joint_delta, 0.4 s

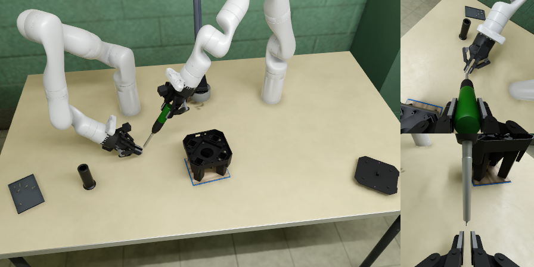R joints -33 46 -1 125 129 -52 -10, 359 -295 59, 0 73 -68, 100 0 0, 10. L joints 52 24 7 95 -34 45 37, 359 -154 258, -1 -50 -86, -88 -40 24, 31. Camera 1292 -143 1121, -68 7 -73, 12 99 -1

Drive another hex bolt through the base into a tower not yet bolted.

R496484507499511486487503 L510484512496518514467490
